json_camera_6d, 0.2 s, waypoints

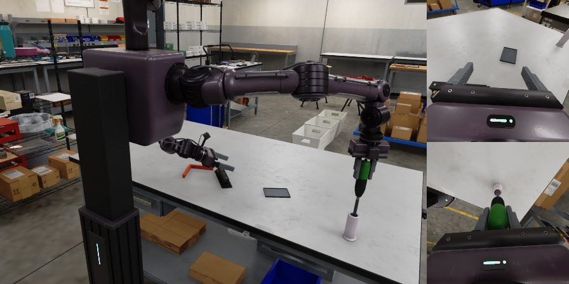R 505 112 1051, -2 93 35, 100 4 -4, 34. L 67 96 1402, 90 31 31, 19 35 -92, 105. Base. Camera 719, 2 -94 -35
{"right": {"position": [0.505, 0.112, 1.051], "rotation": [0.054, -0.353, 0.934, 0.998, 0.036, -0.044], "gripper": 0.034}, "left": {"position": [0.067, 0.096, 1.402], "rotation": [0.394, -0.883, -0.256, 0.191, 0.351, -0.917], "gripper": 0.105}, "base": [0.000, 0.000, 0.000]}

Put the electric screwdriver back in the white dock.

{"right": {"position": [0.503, 0.140, 1.060], "rotation": [0.054, -0.356, 0.933, 0.998, 0.035, -0.044], "gripper": 0.018}, "left": {"position": [0.067, 0.095, 1.402], "rotation": [0.393, -0.883, -0.256, 0.191, 0.351, -0.917], "gripper": 0.105}, "base": [0.000, 0.000, 0.000]}
